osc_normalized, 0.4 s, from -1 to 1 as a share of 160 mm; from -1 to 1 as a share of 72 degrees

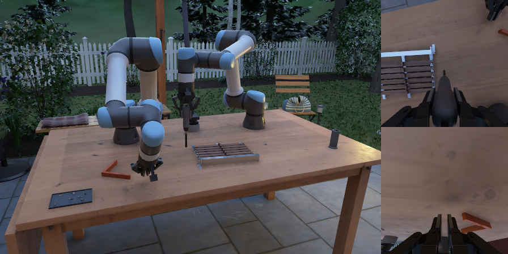R 581 -402 57, -58 -2 -81, 8 -100 -3, 11. L 400 -168 238, 2 -1 -100, -21 -98 0, 34. Camera 1639 -569 612, -90 31 -32, 32 95 1

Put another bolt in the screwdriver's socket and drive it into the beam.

[0.069, -0.556, 0.022, 0.097, -0.243, 0.382, 0.71, -0.363, 0.329, -0.072, 0.005, 0.002, -0.076, 0.43]
